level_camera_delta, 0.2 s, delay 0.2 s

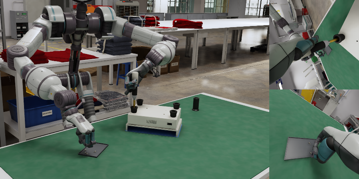R -211 685 1460, 5 100 5, 69 0 -72, 0, tips 24 49 133, 28 66 135, 9 55 85. L 11 461 1712, -2 45 -89, 97 -19 -12, 0, tips 84 -118 98, 31 -52 100, 7 -52 90. Base. Camera 715, 1 26 97, 100 -3 0

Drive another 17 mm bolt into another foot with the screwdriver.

R498499498500500500501t500502499i500499499m500500500 L500505497498500500500t499500501i500500494m501498494 B500500500
